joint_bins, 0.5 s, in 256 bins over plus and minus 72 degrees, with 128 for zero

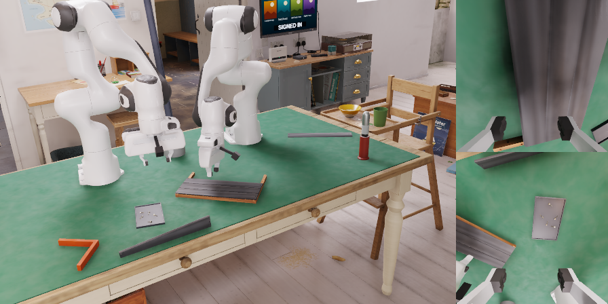R joints -5 -9 19 151 5 38 -156, 471 -259 200, 0 0 -100, -23 -97 0, 64. L joints 44 22 2 143 -11 4 98, 396 -10 61, 14 -14 -98, 66 -73 19, 64. Camera 1823 -744 797, -81 45 -38, 51 86 -5

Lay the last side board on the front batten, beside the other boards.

128 128 128 128 128 128 128 204 82 114 151 145 125 129 68 204
